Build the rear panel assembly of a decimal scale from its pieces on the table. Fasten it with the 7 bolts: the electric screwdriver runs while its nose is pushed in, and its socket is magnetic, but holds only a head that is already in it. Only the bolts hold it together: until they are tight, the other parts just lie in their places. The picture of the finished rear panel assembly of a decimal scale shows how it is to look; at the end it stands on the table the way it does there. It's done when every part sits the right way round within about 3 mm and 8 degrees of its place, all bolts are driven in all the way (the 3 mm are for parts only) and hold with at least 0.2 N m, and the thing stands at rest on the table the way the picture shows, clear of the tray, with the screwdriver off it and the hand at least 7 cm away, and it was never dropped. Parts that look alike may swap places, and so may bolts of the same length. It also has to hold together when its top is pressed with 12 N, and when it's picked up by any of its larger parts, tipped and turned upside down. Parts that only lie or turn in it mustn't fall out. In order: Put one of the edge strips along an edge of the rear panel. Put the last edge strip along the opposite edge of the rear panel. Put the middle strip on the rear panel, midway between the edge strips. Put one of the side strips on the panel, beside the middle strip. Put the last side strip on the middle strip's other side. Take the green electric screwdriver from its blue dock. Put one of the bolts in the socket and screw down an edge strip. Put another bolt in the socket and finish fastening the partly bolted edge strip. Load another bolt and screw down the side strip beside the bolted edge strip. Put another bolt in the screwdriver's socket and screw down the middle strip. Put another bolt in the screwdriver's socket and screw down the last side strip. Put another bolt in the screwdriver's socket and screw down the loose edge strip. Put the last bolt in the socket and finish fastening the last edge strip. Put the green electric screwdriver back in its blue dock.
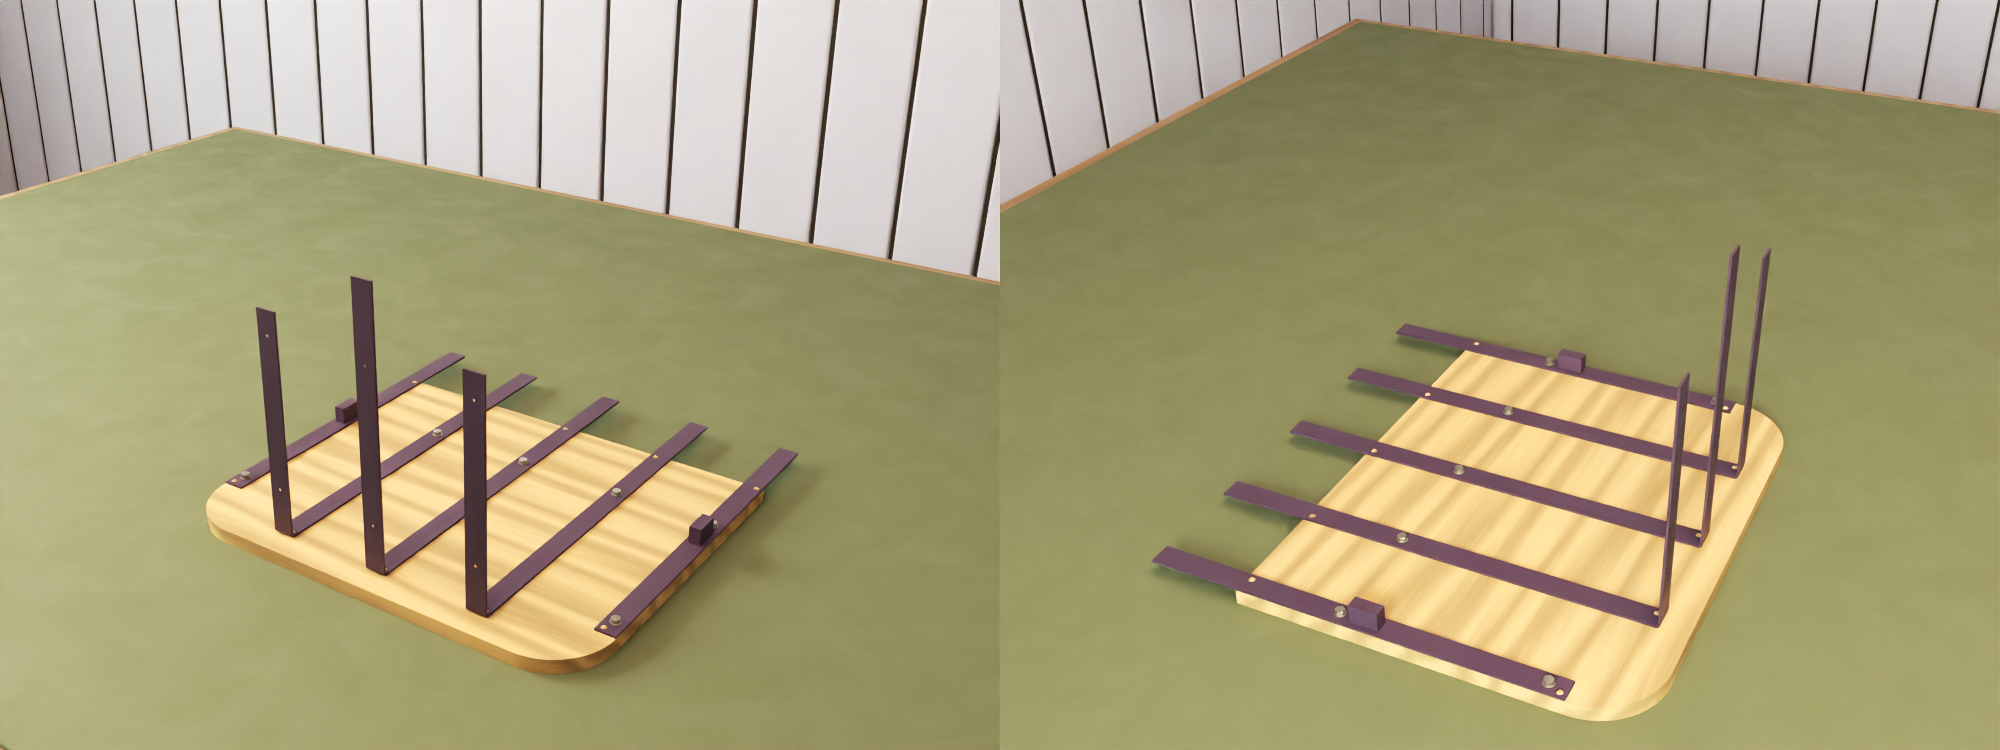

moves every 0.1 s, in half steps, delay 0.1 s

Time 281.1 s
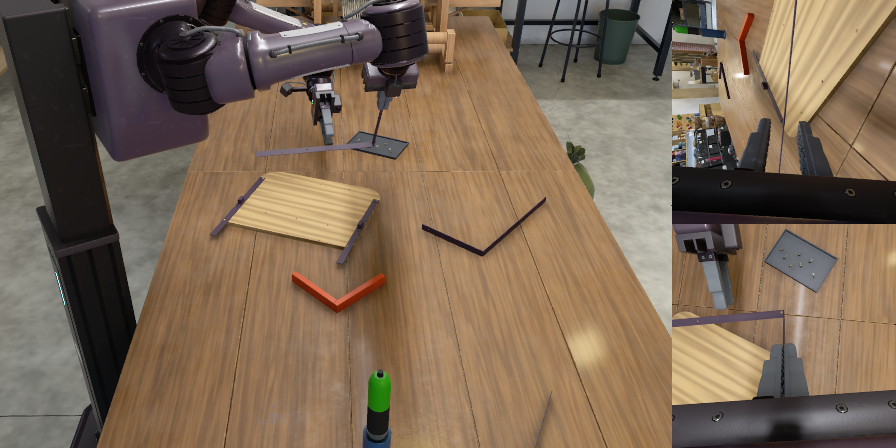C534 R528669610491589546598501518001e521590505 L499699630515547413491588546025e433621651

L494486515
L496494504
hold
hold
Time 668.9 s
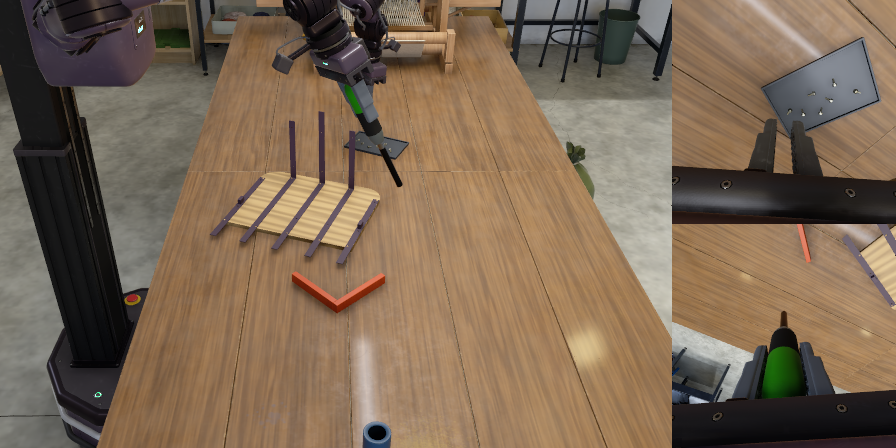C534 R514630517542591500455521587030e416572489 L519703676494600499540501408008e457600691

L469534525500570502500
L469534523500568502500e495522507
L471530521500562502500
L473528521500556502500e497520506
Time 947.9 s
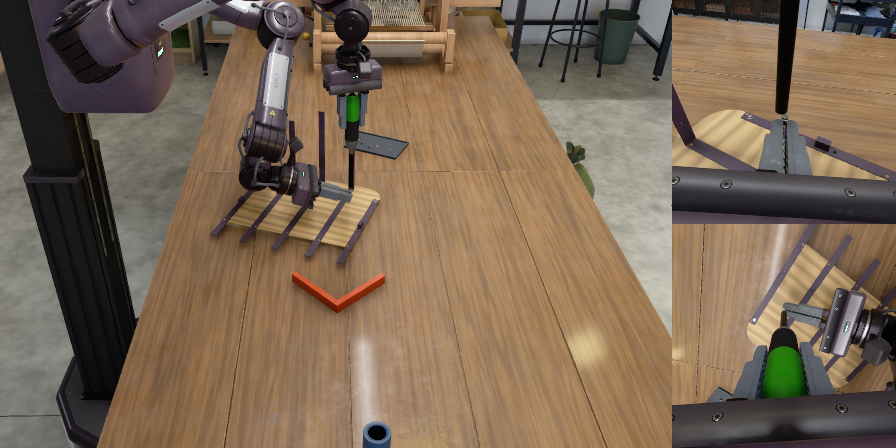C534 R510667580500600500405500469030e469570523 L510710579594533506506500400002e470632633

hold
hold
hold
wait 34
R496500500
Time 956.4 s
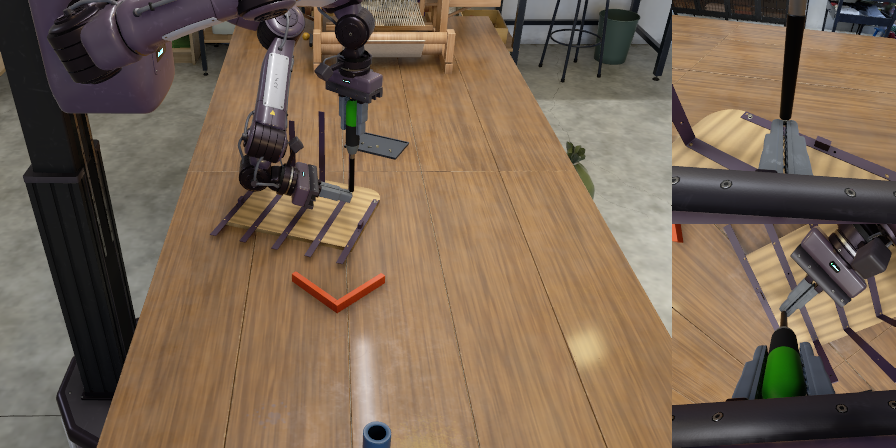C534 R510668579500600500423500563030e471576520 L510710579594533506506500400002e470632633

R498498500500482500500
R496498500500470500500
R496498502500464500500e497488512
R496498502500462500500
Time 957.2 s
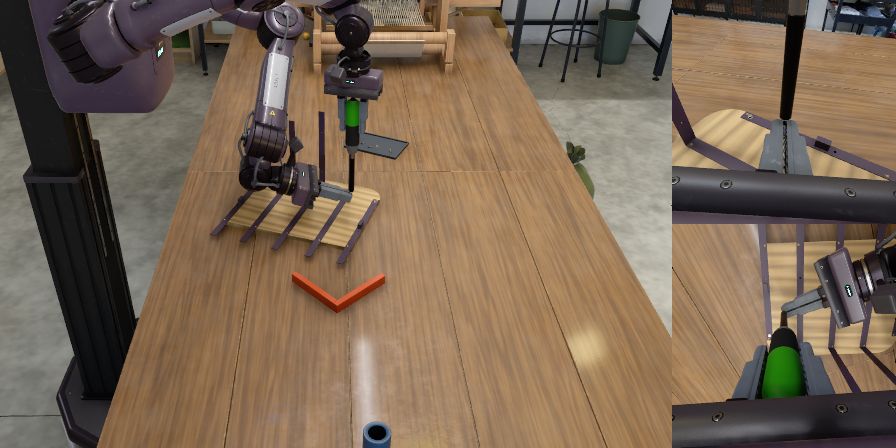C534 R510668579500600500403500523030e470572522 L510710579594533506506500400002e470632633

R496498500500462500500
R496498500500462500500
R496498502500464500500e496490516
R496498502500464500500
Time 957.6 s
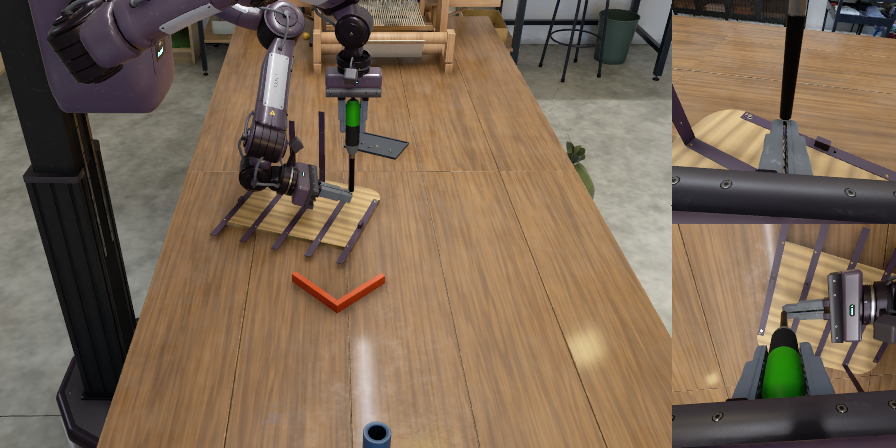C534 R510668579500600500400500494030e469570522 L510710579594533506506500400002e470632633

R498498502500464500500
R498498500500470502500
R498496500500498502500
R496496500500522500500
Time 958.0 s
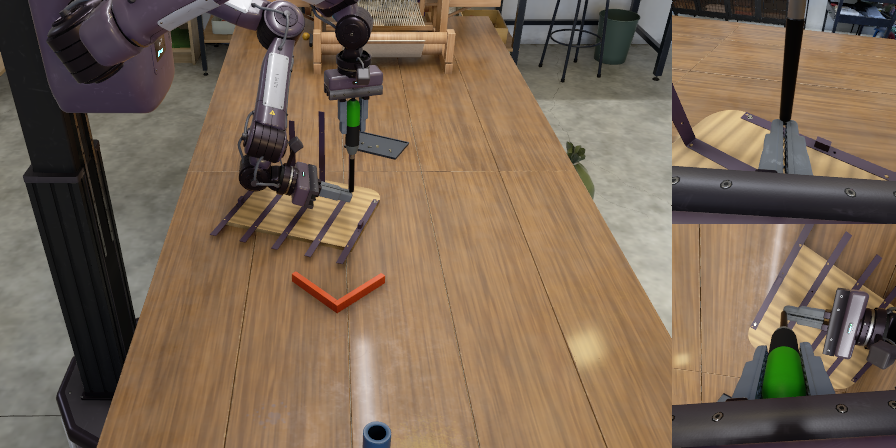C534 R510668579500600500404500472030e469569524 L510710579594532506506500400002e470632633

R496496500500520500500
hold
hold
hold
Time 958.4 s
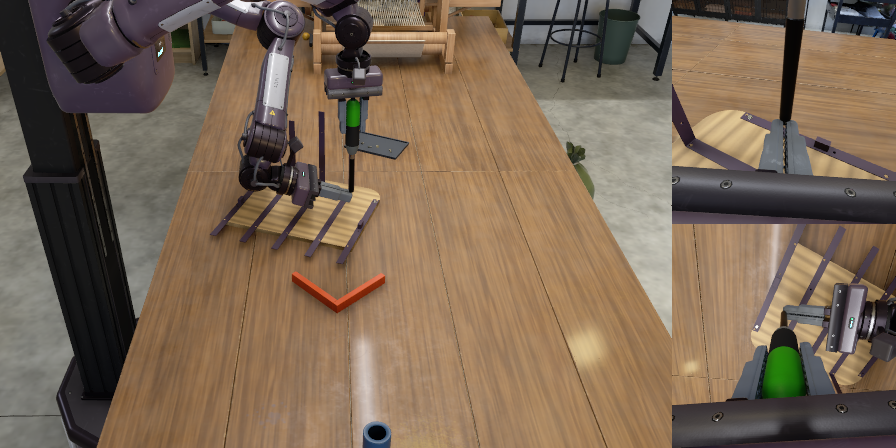C534 R510668579500600500402500482030e469570523 L510710579594532506506500400002e470632633

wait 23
R498496500500510500500
R498496500500526500500
R498496500500536500500
R498496500500538500500
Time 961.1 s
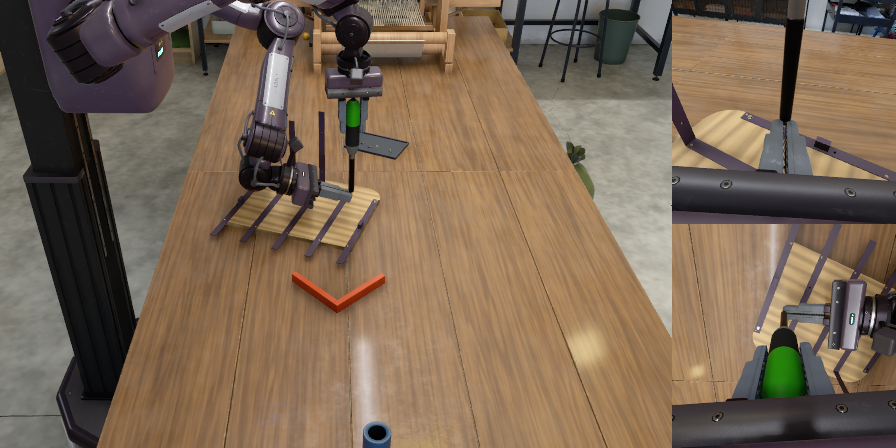C534 R510669579500600500400500495030e470571522 L510710579594533506506500400002e470632633

R498496500500538500500e504508502
R496496500500538500500
R496496500500536500500
R496496500500536500500
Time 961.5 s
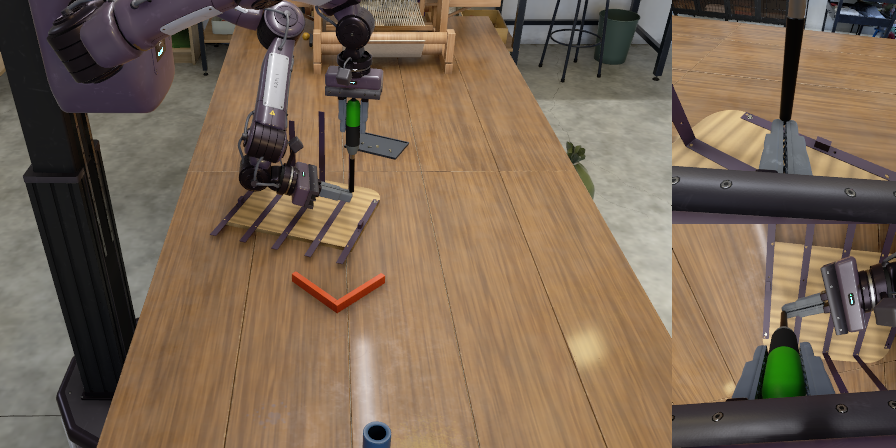C534 R510668579500600500403500524030e470573522 L510710579594532506506500400002e470632633

R498496498500538500500
R498496498500538500500
R498496500500536500500
R498496500500536500500
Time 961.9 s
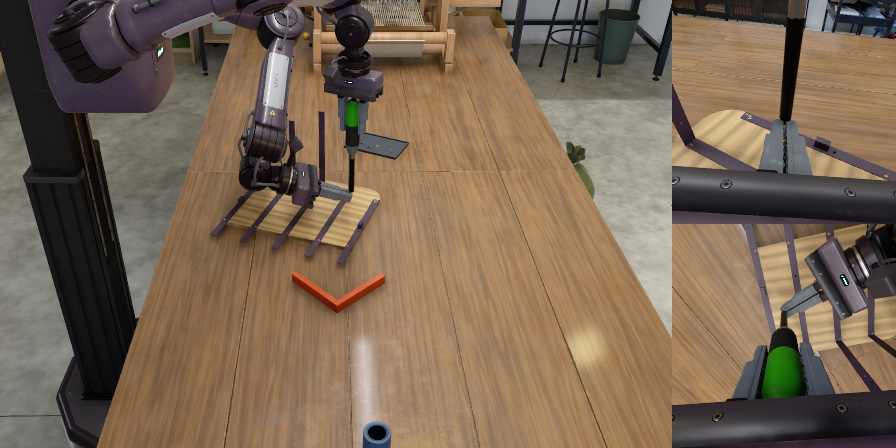C534 R511668579500600500414500551030e471576520 L510710579594533506506500400001e470632633

R498496502500538500500e502506504
R498496502500536500500
R496496502500512500500
R494496499500484500500
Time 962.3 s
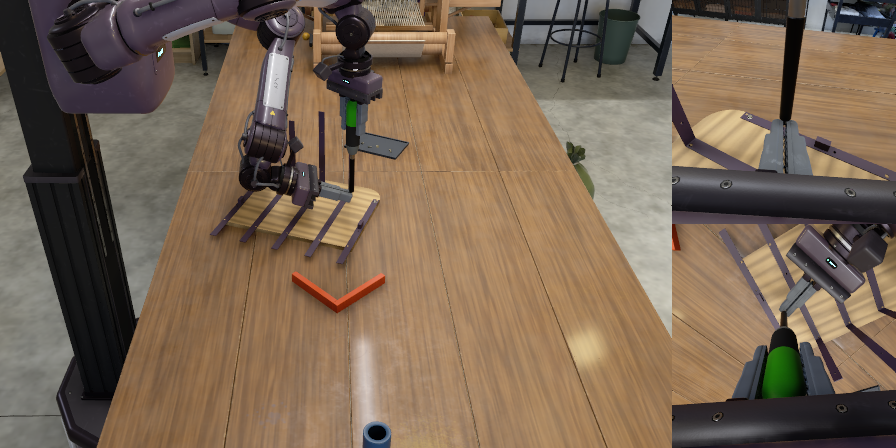C534 R511668579500600500430500571030e472577520 L510710579594533506506500400001e470632633

R494496499500478500500
hold
hold
hold
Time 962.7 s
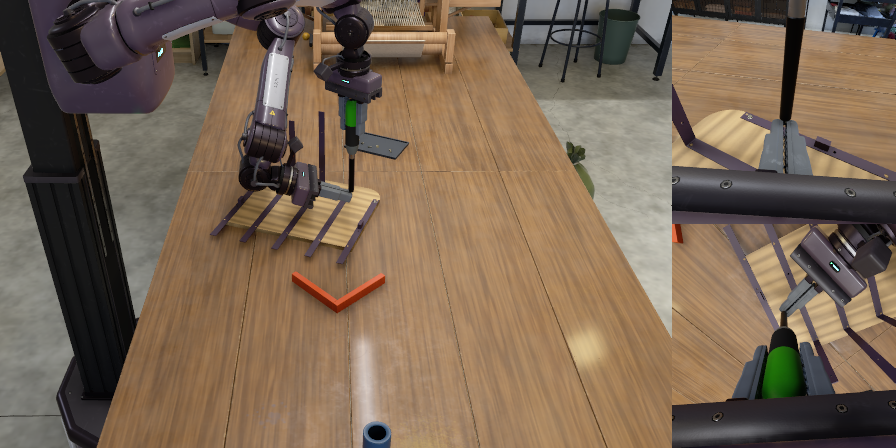C534 R510668579500600500423500563030e471576520 L510710579594533506506500400002e470632633

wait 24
L498500500500500500514
L498500500500500500508
hold
R498496500
hold
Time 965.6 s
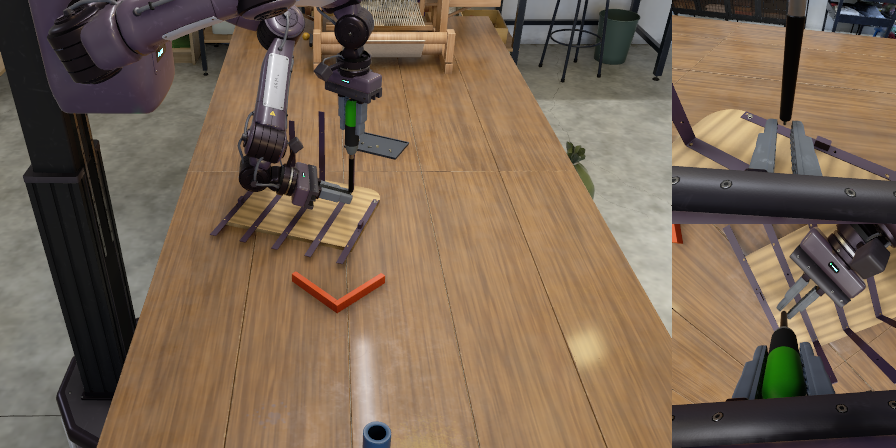C534 R510668579500600500423500563030e471576520 L510710579594533506506500400016e470632633

hold
hold
hold
hold
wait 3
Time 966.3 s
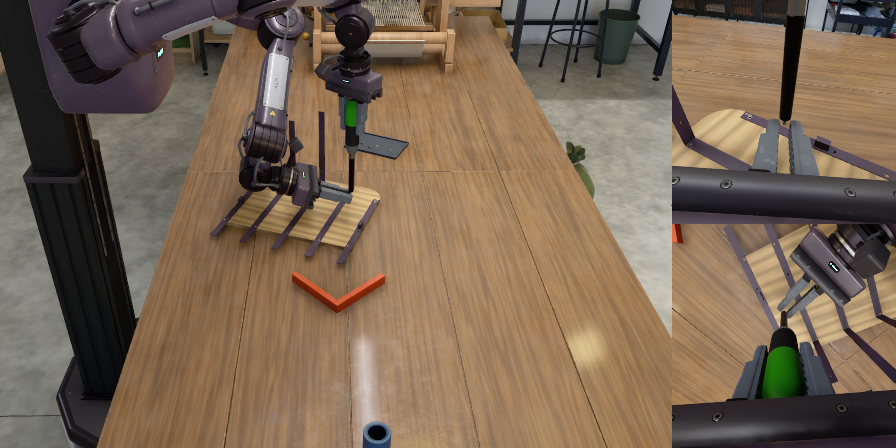C534 R510668579500600500423500563030e471576520 L510710579594533506506500400009e470632633

hold
hold
hold
hold
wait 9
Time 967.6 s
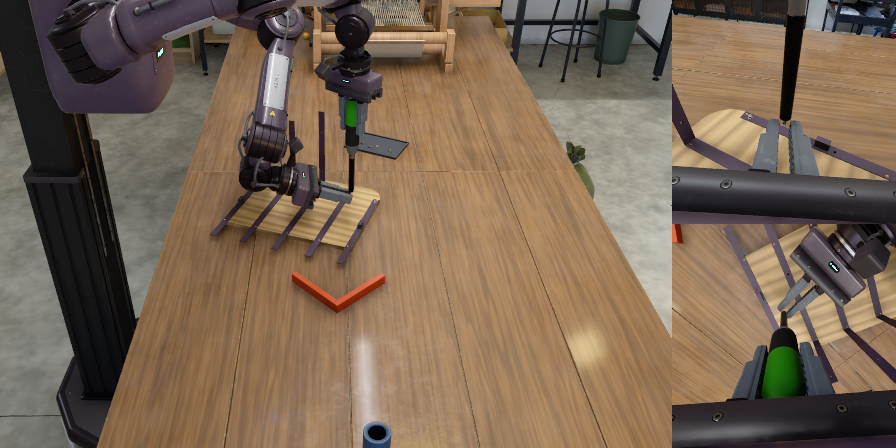C534 R510668579500600500423500563030e471576520 L510710579594533506506500400009e470632633

hold
hold
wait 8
L498500502
L498512500500500502500
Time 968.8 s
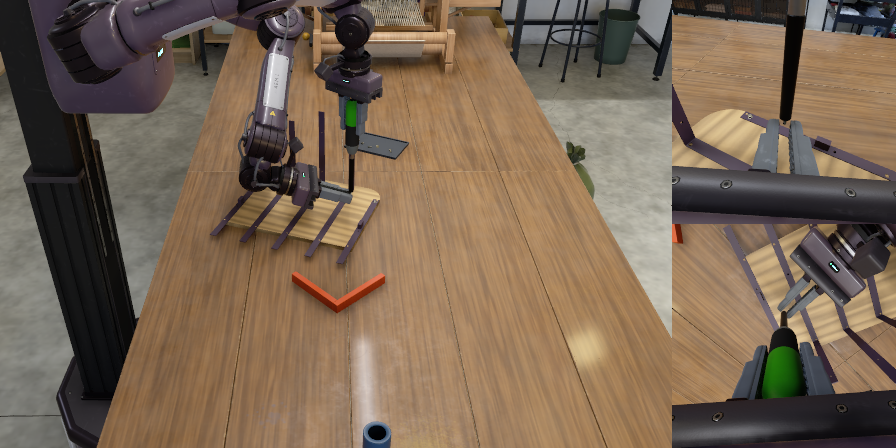C534 R510668579500600500423500563030e471576520 L510710579594533506506500400009e470632633

R498498498 L498520500499500506503
R502498486 L500518500500502516503e508478485
R505498472 L504514500499502526491
R506500462500494500500 L504512500498500532500
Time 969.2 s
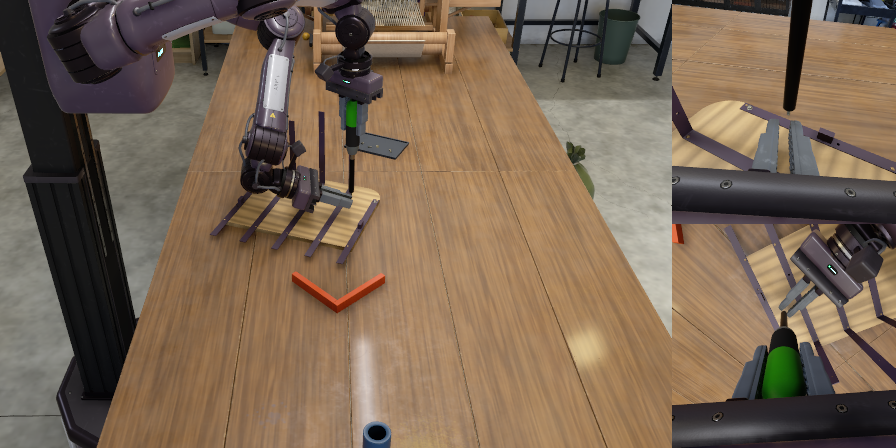C534 R511668577500600500423500563030e471576518 L511714579591541505505500400009e472628631

R507504460500488500500 L502512500498500532500
R506512462500480500500 L500516500497500526500
R506518466500472500500 L500518502498500518500
R506522468500470500500 L500518502501500510500
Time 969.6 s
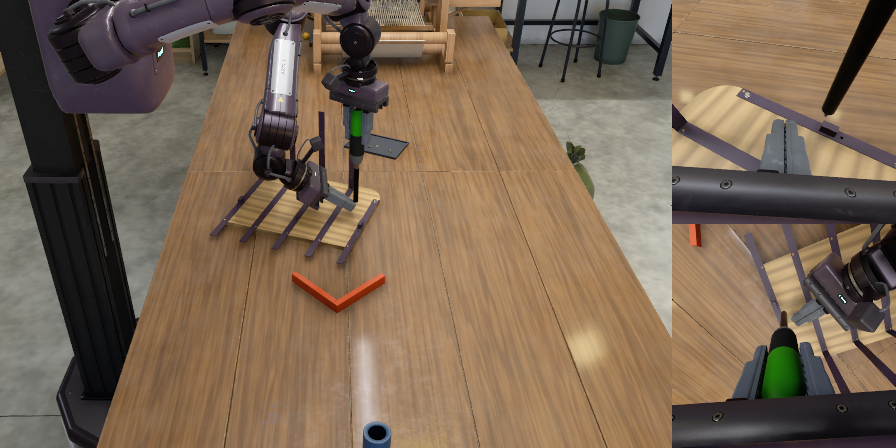C534 R513671569500600500416500554030e471576513 L511718579581559504505500400000e474622632

R505522474500474500500 L498514500
R502522484500486500500e502506500
R498518496 L496502502
R498510502
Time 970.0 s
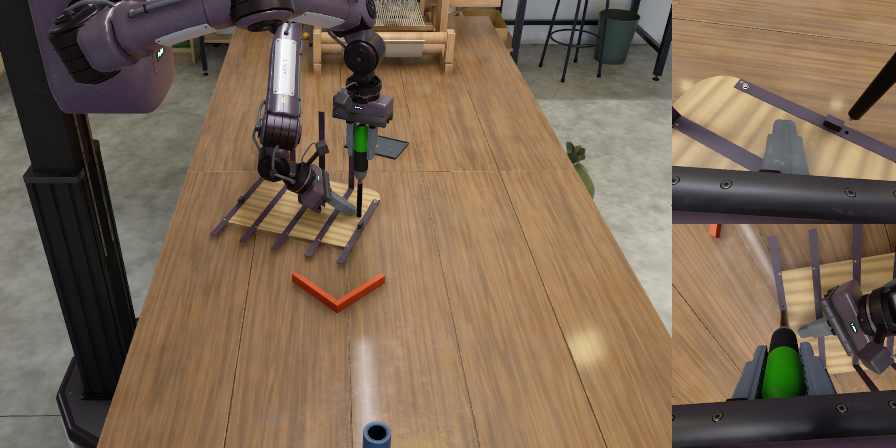C534 R514676564499600500408499540030e471577511 L512720579579561505505501400000e474622632

hold
L498502502
hold
hold
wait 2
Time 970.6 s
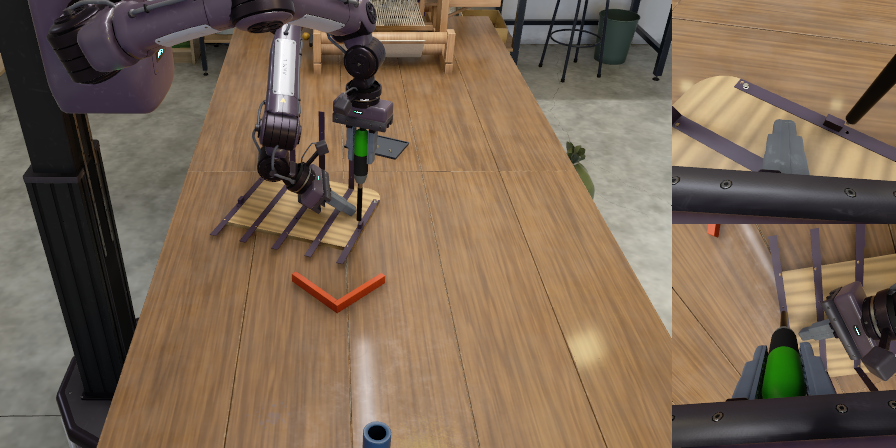C534 R514678564499600500409499540030e471578511 L512720579579561504505500400000e474622632

hold
hold
hold
hold
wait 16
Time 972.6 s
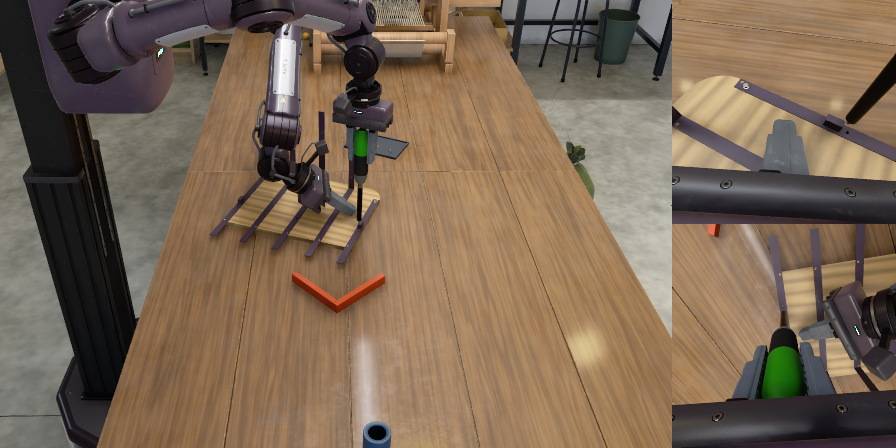C534 R514677564499600500409499540030e471578511 L512720579579561504505500400000e474622632

hold
hold
hold
hold
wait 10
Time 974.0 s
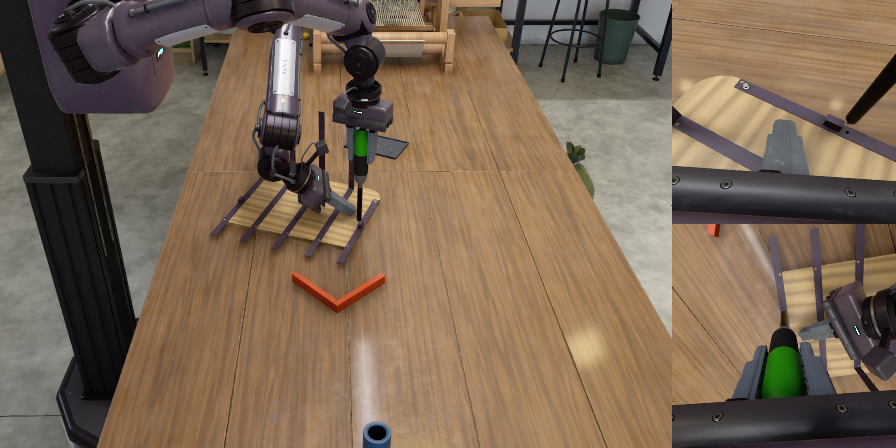C534 R514677564499600500409499540030e471578511 L512720579579561504505500400000e474622632

hold
hold
hold
hold
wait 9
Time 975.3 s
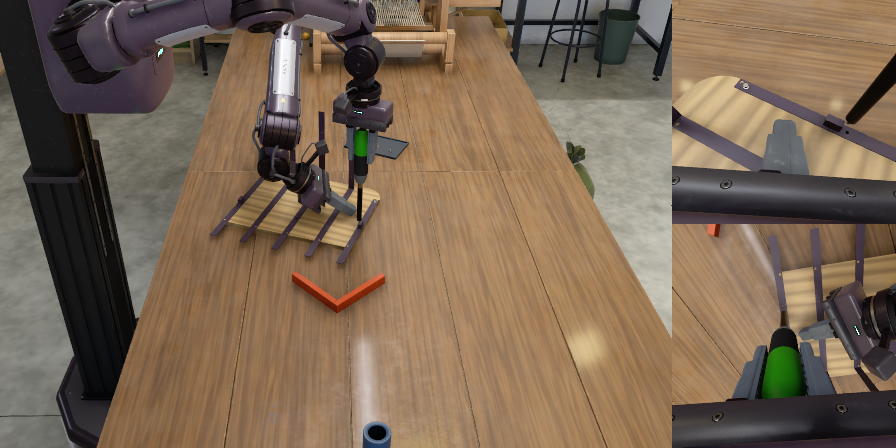C534 R514677564499600500409499540030e471578511 L512720579579561504505500400000e474622632

hold
hold
hold
hold
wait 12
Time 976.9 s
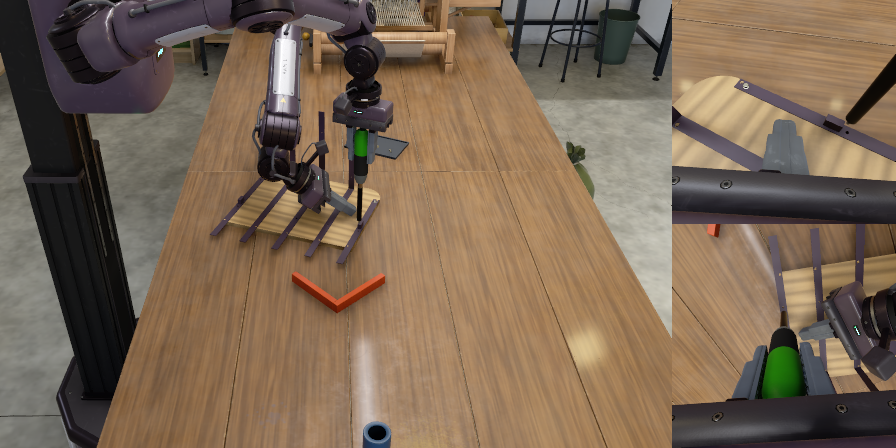C534 R514677564499600500409499540030e471578511 L512720579579561504505500400000e474622632

hold
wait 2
R496500500
R496504498
R496506496
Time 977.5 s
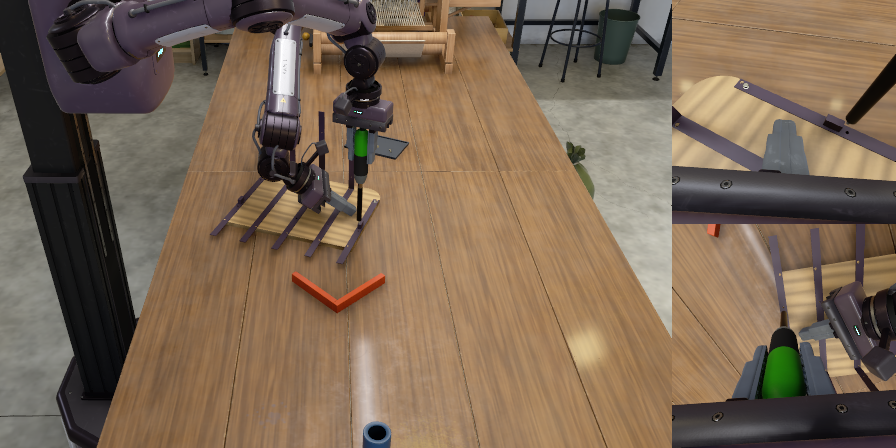C534 R514678564499600500409499540030e471578511 L512720579579561504505500400000e474622632

R497506494
R497508494
R496508496
R496506500
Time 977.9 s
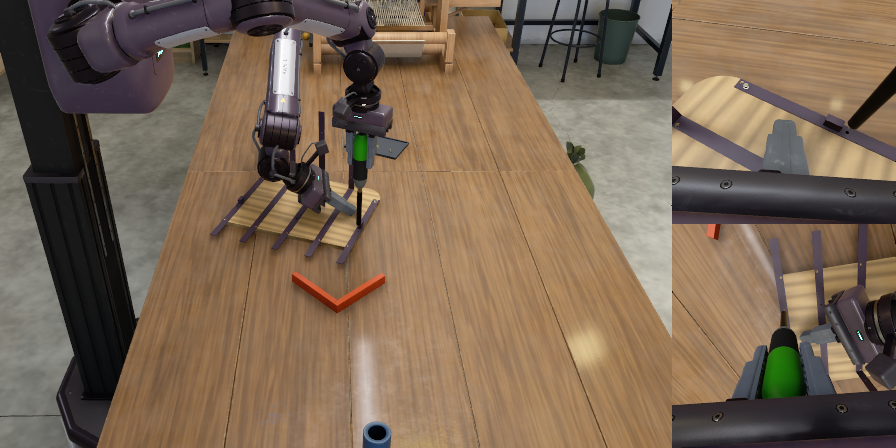C534 R514680563499600500409499540030e471579510 L512720579579561504505500400000e474622632

R496502500
R496502502
R498502502
R498502502
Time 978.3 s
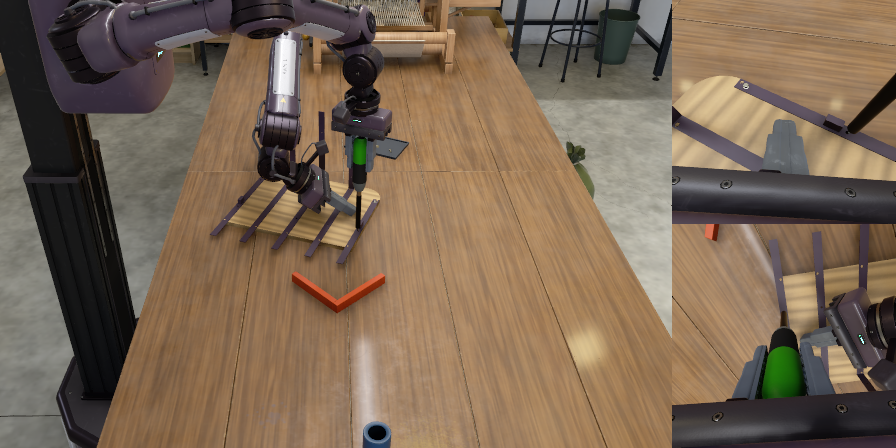C534 R514682563499600500409499540030e472580510 L512720579579561504505500400000e474622632

R498502500
R498502500
R500500500
hold
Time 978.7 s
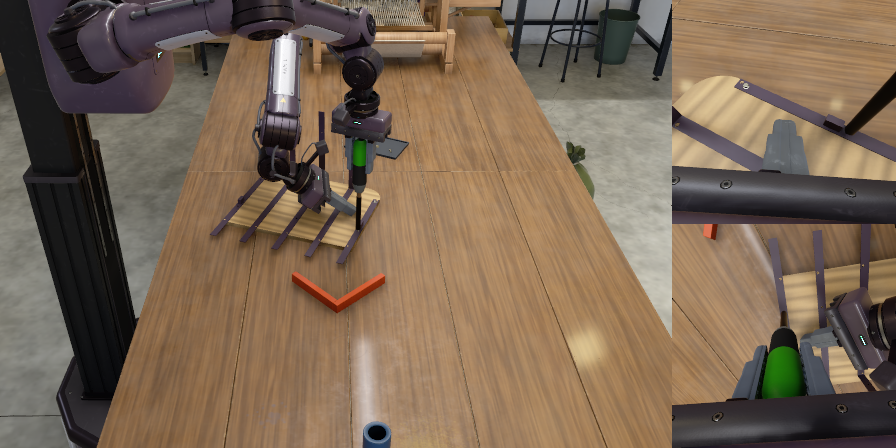C534 R514682563499600500409499540030e472581510 L512720579579561504505500400000e474622632

R498498502
R496498502
R496498502
R496498502
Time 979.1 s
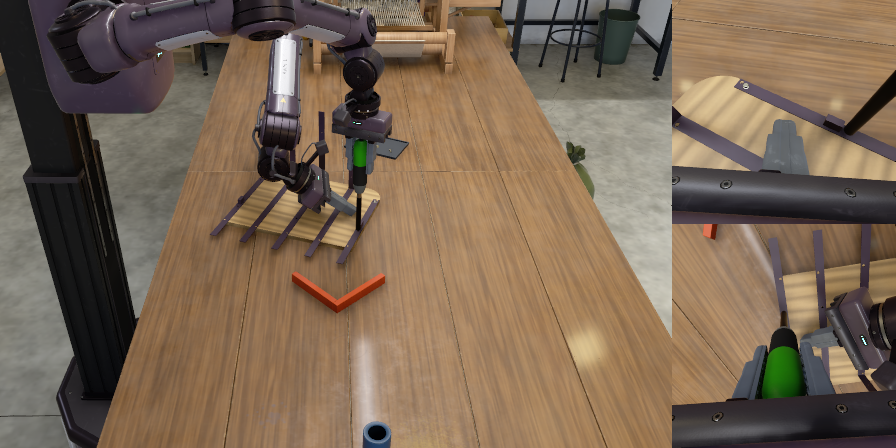C534 R514683563500600500409500540030e472581510 L512720579579561504505500400000e474622632

R496498500
R496500498
hold
R498500498
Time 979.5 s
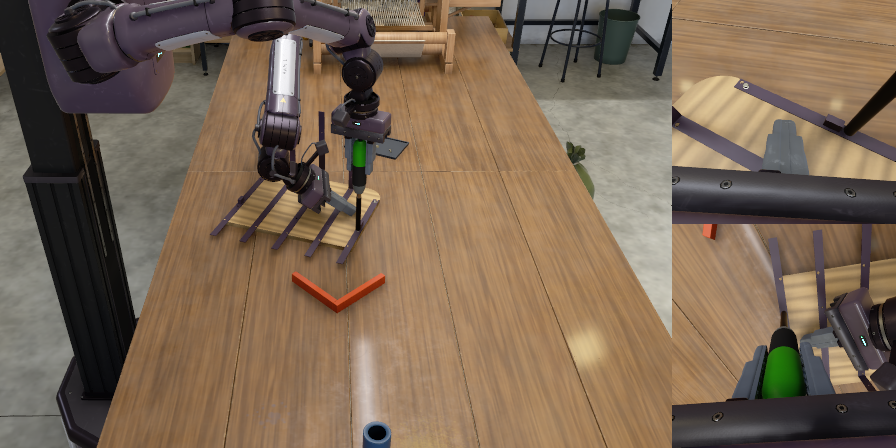C534 R514683563500600500408500540030e472581510 L512720579579561504505500400000e474622632

R500500498
R500500500
hold
hold
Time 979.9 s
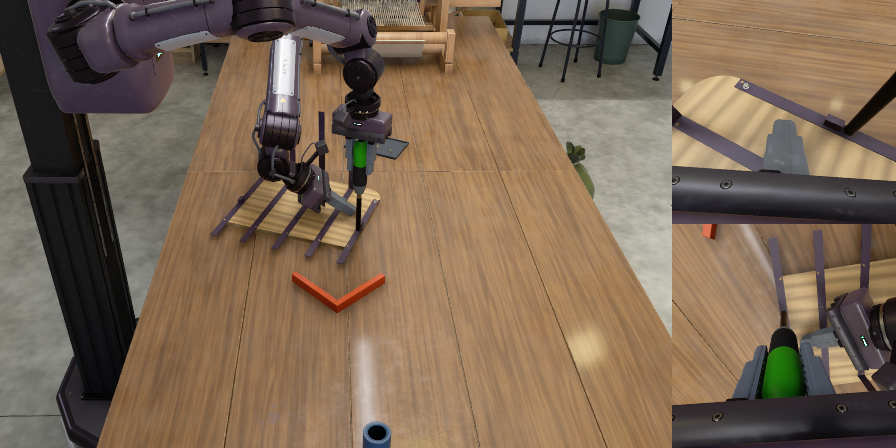C534 R514683563499600501408499540030e472581510 L512720579579561504505500400000e474622632

R498502502
hold
hold
R498502500
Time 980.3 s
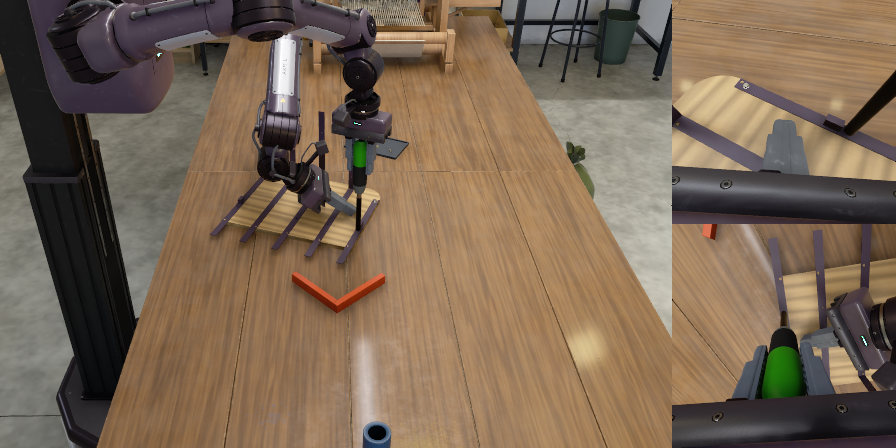C534 R514683563499600500409499540030e472581511 L512720579579561505505500400000e474622632

hold
hold
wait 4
R498504500
hold
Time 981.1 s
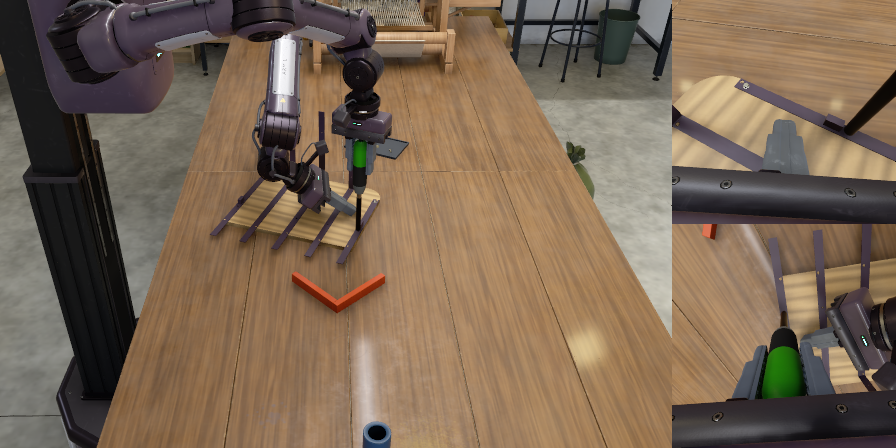C534 R514683563499600500409499540030e472581510 L512720579579561504505500400000e474622632

hold
hold
hold
hold
